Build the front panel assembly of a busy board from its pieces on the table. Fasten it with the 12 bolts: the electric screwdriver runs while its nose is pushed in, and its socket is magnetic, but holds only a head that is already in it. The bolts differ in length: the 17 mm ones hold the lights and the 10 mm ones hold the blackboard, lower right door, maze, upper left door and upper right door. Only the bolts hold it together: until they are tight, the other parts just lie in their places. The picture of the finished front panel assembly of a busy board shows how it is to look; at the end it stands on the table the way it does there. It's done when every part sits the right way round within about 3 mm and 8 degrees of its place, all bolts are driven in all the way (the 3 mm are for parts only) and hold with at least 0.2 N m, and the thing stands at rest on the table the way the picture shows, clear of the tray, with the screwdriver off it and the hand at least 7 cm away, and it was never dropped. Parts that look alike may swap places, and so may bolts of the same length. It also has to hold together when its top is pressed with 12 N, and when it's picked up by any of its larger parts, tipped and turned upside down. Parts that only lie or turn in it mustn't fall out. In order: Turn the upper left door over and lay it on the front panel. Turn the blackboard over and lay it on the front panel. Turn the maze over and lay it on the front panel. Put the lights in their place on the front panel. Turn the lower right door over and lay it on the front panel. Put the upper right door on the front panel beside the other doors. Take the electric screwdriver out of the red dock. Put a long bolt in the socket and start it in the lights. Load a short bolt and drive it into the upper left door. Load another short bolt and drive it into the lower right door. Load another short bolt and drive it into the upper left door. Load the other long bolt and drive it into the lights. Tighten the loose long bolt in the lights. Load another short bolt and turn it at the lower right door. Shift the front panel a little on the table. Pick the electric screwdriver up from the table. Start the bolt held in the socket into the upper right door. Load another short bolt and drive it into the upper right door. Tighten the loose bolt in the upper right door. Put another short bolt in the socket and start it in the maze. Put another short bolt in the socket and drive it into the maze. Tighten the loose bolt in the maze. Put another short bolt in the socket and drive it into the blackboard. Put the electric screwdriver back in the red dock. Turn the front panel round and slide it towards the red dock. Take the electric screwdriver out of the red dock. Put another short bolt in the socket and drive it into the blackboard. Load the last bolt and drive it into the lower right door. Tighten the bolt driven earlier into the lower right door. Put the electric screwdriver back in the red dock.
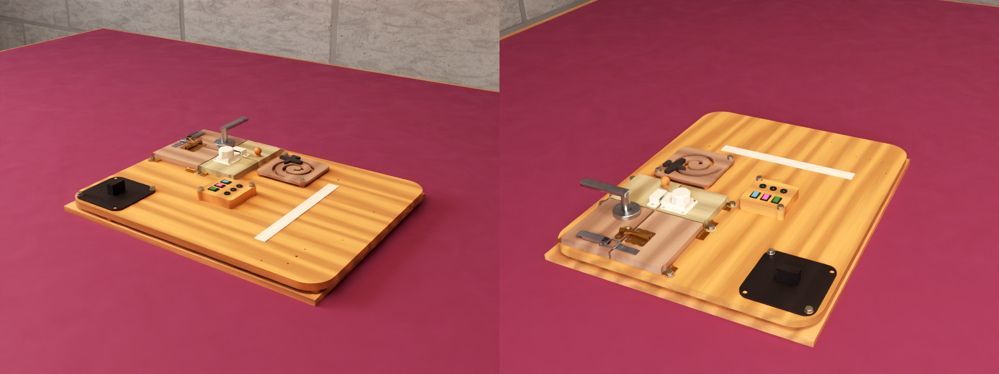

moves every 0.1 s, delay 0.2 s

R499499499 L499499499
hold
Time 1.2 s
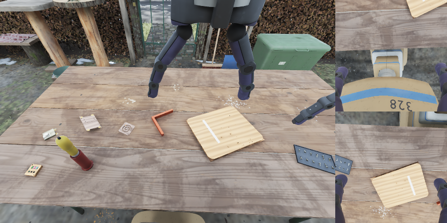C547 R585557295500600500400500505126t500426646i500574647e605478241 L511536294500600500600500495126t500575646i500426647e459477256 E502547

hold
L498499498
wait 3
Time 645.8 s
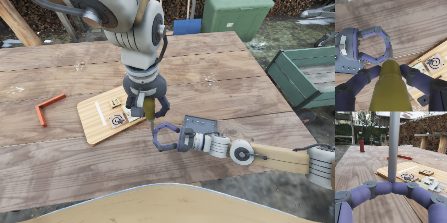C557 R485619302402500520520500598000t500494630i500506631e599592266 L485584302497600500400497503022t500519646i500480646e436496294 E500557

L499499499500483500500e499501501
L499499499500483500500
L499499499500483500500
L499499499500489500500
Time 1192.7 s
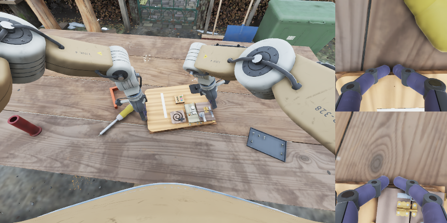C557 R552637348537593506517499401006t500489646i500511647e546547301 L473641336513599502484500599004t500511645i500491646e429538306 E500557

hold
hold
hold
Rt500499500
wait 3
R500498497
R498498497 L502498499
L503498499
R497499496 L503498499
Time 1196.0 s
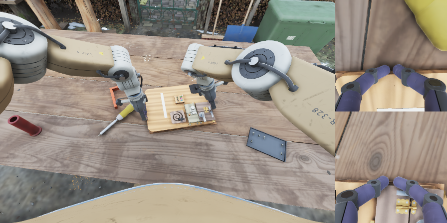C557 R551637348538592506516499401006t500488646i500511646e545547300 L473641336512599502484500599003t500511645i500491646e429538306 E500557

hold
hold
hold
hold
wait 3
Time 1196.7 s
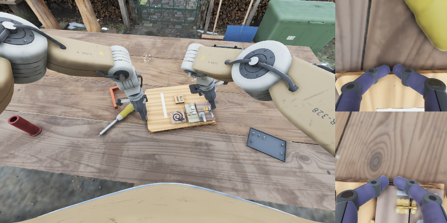C557 R551637348538592506516499401006t500488646i500511647e545547300 L473641336512599502484500599003t500511645i500491646e429538306 E500557

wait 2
Ri500499499
hold
L505498500
R495499496t500501500
L506498499
R495500496
hold
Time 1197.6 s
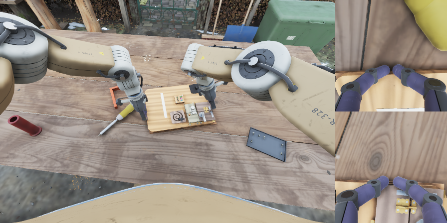C557 R551637348538592506516499401006t500488646i500511646e545547300 L473641336512599502484500599003t500510645i500490646e430538306 E500557

hold
hold
Ri500500501
hold
hold
hold
Rt500500499
Rt500500499
Rt500499500i500500499
Rt500500501
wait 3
R495500495t500500499
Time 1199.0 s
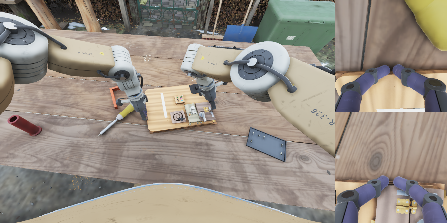C557 R551637348538592506516500401006t500489647i500511646e545548300 L473641336512599502484500599003t500510645i500491646e430538306 E500557

hold
hold
hold
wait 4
Rt500501500
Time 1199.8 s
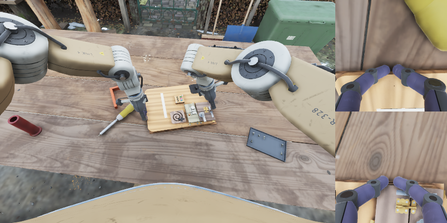C557 R551637348538592506516500401006t500488646i500511646e545547300 L473641336512599502484500599003t500510645i500491646e430538306 E500557

Ri500500501
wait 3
Rt500501499
hold
hold
Ri500500499
R494500496
Rt500501500 L507498500
R493500496i500501500
hold
R493500495 L508497499
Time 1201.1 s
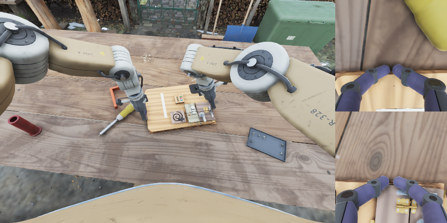C557 R551637348538592506516500401006t500489646i500511646e544548300 L473641336512599502484500599003t500510645i500490646e430538306 E500557

hold
hold
hold
hold
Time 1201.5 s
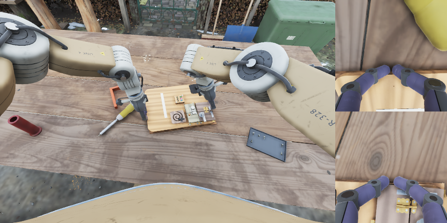C557 R551637348538592506516500401006t500489646i500511647e544548300 L473641336511599502484500599003t500510645i500491646e430538306 E500557

Ri500499500
hold
hold
hold
hold
hold
Rt500499500
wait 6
Rt500501500
hold
hold
hold
Rt500500499
hold
hold
hold
hold
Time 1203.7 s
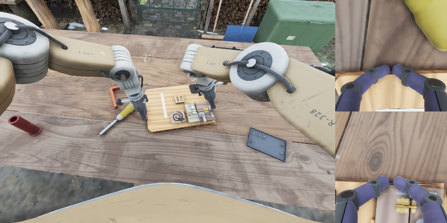C557 R551637348538592506516500401006t500488646i500511647e544548300 L473641336511599502484500599003t500510645i500491646e430538306 E500557

hold
hold
hold
hold
hold
hold
Rt500500501
R492500495
L509498500
hold
hold
Rt500501499
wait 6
Ri500501500
hold
hold
hold
hold
Rt500501499
Ri500499500
hold
hold
hold
hold
hold
R492500496
Rt500501500
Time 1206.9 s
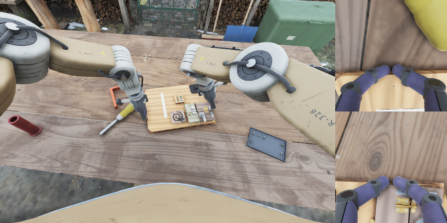C557 R551637348538592506516500401006t500488646i500511647e544548300 L473641336511599502484500599003t500510645i500490646e430538306 E500557

Ri500501500
hold
hold
L509497499
Ri500499500
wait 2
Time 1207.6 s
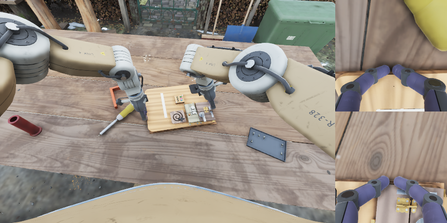C557 R551637348538592506516500401006t500489646i500512647e544548300 L473641336511599502484500599003t500510645i500491646e430538306 E500557

hold
Rt500499500i500499499
hold
R492501495
R491501495
L510498500
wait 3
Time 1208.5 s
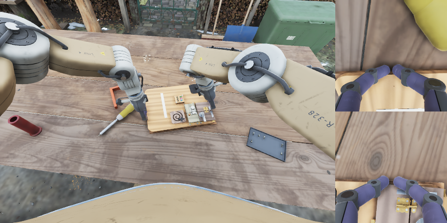C557 R550637348539592506515500401006t500489646i500511646e543548300 L473641336511599502484500599003t500510645i500491646e430538306 E500557

hold
hold
Ri500499500
hold
Li500501500
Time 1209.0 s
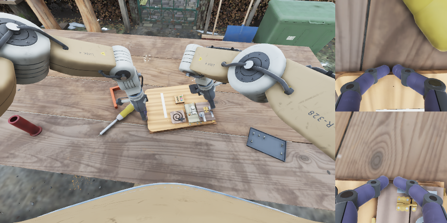C557 R550637348539592506516500401006t500488646i500511646e543548300 L473641336511599502484500599003t500510645i500490646e431538306 E500557

hold
Rt500502500i500500501 Lt500499500i500502499
R495505493 L509498499
R495505493
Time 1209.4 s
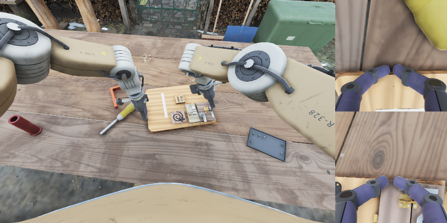C557 R550636349539592507517500401007t500488646i500511647e543548300 L474641336511599502484500599004t500511645i500491646e431538306 E500557

Ri500499499
Ri500499499
Li500501500
Lt500499500
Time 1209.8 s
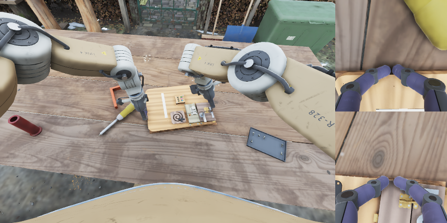C557 R550636349539592507518500402006t500489646i500512647e543547300 L474641336511599502484500599002t500510645i500492645e431538306 E500557

L509498499501500498500
R496505493499501503500i500499500
Rt500499501 Li500497502
Li500496502
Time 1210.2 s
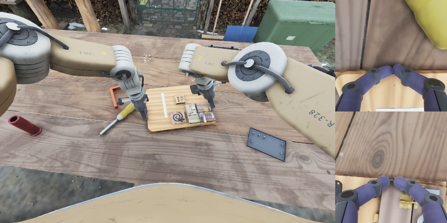C557 R550636349538592507517500402006t500489646i500511646e543547300 L474640336512599502484500599000t500510646i500495644e431538306 E500557

Rt500499501 Lt500500499
hold
Rt500498501 Lt500501500i500495502
Ri500499500
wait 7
R495505494
hold
R494505494
Rt500498502 L509499500
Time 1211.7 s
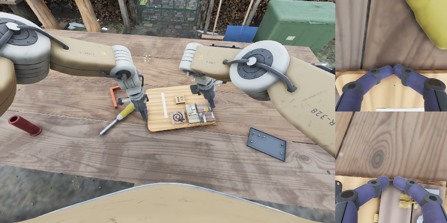C557 R550636348538592507517500401006t500489646i500511647e544547300 L474640336512599502484500599000t500511646i500495644e431538306 E500557

hold
hold
Rt500497501i500499500
hold
Rt500496501
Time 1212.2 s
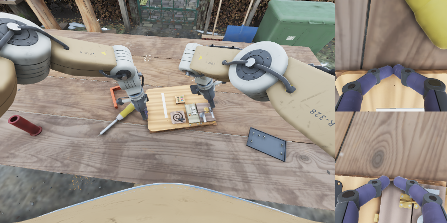C557 R550636349538592507517500401005t500489646i500511647e544547300 L474641336512599502484500599000t500510646i500495644e431538306 E500557

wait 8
Rt500497502
hold
Ri500501500
hold
hold
hold
hold
hold
Ri500500499
Rt500496501
hold
Rt500495502
R494504494
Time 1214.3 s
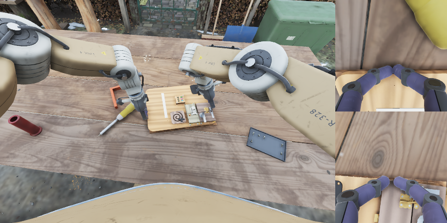C557 R550636349538592507517500401006t500489645i500511646e544547300 L474641336512599502484500599000t500510646i500495644e431538306 E500557

hold
Ri500499500
hold
Rt500494502
Ri500499500
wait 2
R495504495 L508498499
R497504495 L507498499
R499503495t500495503 L506498499
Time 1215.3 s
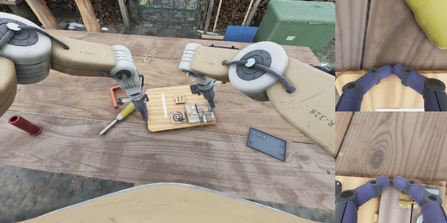C557 R550636348538592507517500401006t500488646i500511647e544547300 L474641336512599502484500599000t500510646i500495644e431538306 E500557

R501503496
R503502496 L505498499
R505502496 L504498499
R506502496 L503498499
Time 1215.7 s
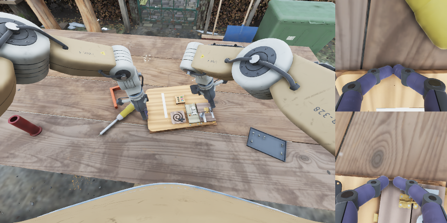C557 R550636348537593507517500402006t500489646i500511647e545546300 L474640336512599502484500599000t500510646i500495644e431538306 E500557

R508501497 L502498498
R509501497t500495502 L501498498
R508501497t500498501 L501498499
R506499497t500503498
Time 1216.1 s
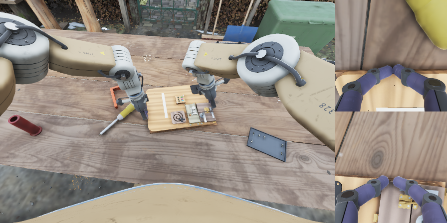C557 R551635348537593506517500402007t500487647i500511647e548545301 L474641336512599502484500599000t500511646i500494644e431538306 E500557

Rt500504498 Lt500499500
Li500501500
hold
hold
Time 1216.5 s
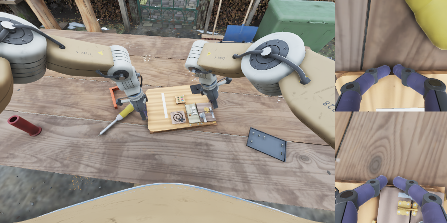C557 R553636348536593506517499401008t500486647i500511647e549545302 L473640336513599502484500599003t500511646i500491646e429538306 E500557

Li500499500
hold
hold
hold
Li500499501
hold
Lt500501500
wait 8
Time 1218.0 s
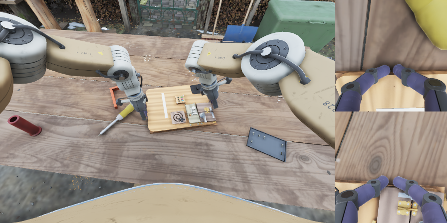C557 R553636348536593506517499401006t500488646i500511647e549545302 L474640336513599502484500599004t500511646i500491646e429538306 E500557

R501498498
hold
hold
hold
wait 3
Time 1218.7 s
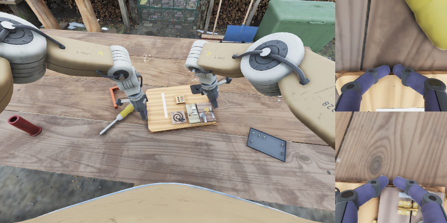C557 R553636348536593506517499401006t500488646i500511647e549545302 L474640336513599502484500599004t500511646i500491646e429538306 E500557

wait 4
R501498497500500501500
R502498497499500503500
R503498497499500505500
R503498497498501509500
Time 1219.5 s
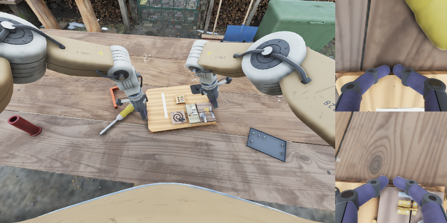C557 R553636348535593506517499401006t500488646i500511647e549544302 L474640336513599502484500599004t500511646i500491646e429538306 E500557

R503498497497501513500
R503498497497501515500
R504497498497501516500
R503497498497501517500
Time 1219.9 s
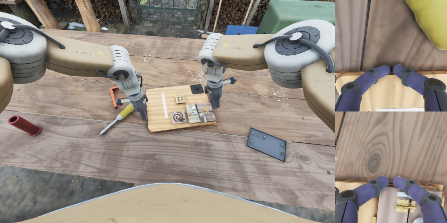C557 R553636347524597503516499401006t500488646i500511647e559541304 L474640336513599502484500599004t500511646i500491646e429538306 E500557

R503498498497501517500
R503498497497501517500
R504498497498501516500
R503498498499501515500
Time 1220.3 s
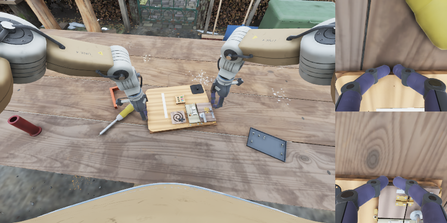C557 R553636347498600498515498401006t500488646i500511647e574539304 L473640336513599502484500599004t500511646i500491646e429538306 E500557

R503498498499501513500
R502498498499501509500
R500498498500500506500
hold
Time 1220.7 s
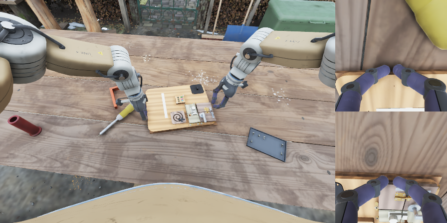C557 R554635347479598496514499401006t500488646i500511647e585540302 L473640336513599502484500599004t500511646i500491646e429538306 E500557

R500499498
hold
hold
hold
hold
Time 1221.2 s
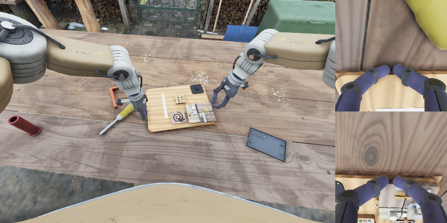C557 R554635347474596496514500401006t500488646i500511647e587541302 L473640336513599502484500599004t500511646i500491646e429538306 E500557

hold
hold
hold
hold
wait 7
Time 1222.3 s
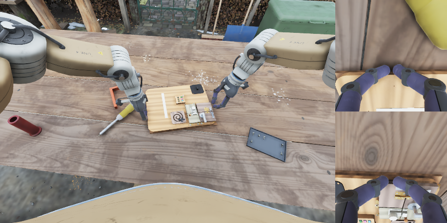C557 R554635347474596496514500401006t500488646i500511647e587541302 L473640336513599502484500599004t500511646i500491646e429538306 E500557

hold
hold
hold
hold
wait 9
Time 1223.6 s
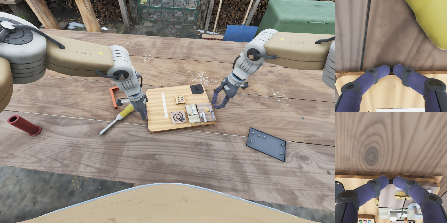C557 R554635347474596496514500401006t500488646i500511647e587541302 L473640336513599502484500599004t500511646i500491646e429538306 E500557

hold
hold
hold
hold
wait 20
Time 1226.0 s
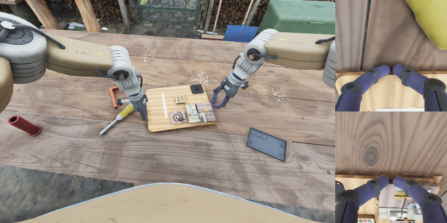C557 R554635347474596496514500401006t500488646i500511647e587541302 L473640336513599502484500599004t500511646i500491646e429538306 E500557

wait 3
R499498498
R498499497
R497499497 L501499499
R497499498
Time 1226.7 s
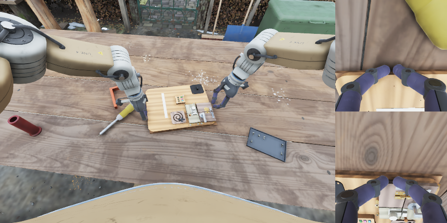C557 R554635347474596496514500401006t500488646i500511647e587541302 L473640336513599502484500599004t500511646i500491646e429538306 E500557

R497498498
R498499498 L502499499
R497499497t500501500
R496499497
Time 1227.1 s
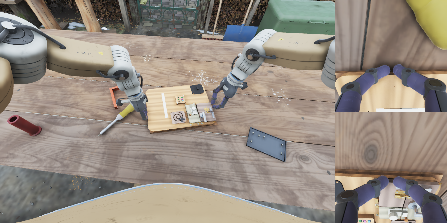C557 R553635347474597496514500401006t500488646i500511647e587541302 L473640336513599502484500599004t500511646i500491646e429538306 E500557

hold
hold
R496498497
hold
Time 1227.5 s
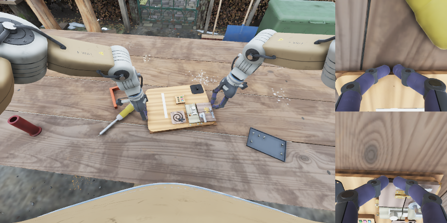C557 R553635347475597497514500401006t500488646i500511647e587541302 L473640336512599502484500599004t500511645i500491646e429538306 E500557

Rt500501499
hold
hold
hold
hold
hold
hold
hold
hold
Rt500502500
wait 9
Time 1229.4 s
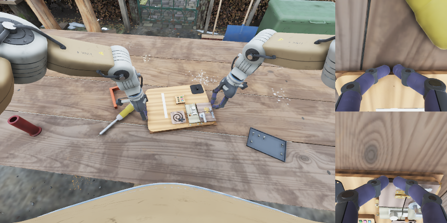C557 R553635347475597497514500401006t500488646i500511647e587541302 L473640336512599502484500599004t500511645i500491646e429538306 E500557

hold
Rt500502499
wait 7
R495498497 L503498499
R494498497
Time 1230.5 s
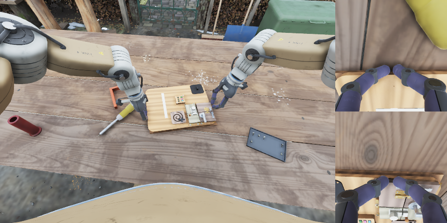C557 R553635347475597497514500401006t500488646i500511647e587541302 L473640336512599502484500599004t500511645i500491646e429538306 E500557

L504498499
R493498496 L505498499
R492498496 L506499499
Rt500501499
hold
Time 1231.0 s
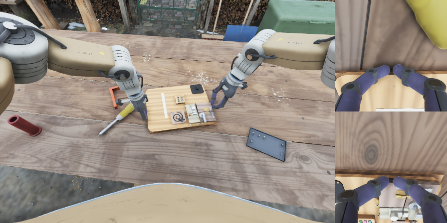C557 R553636347475597497513500401005t500489646i500511647e587541302 L473640336512599502484500599004t500511645i500491646e430538306 E500557

hold
hold
Rt500502500
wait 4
Rt500501500
hold
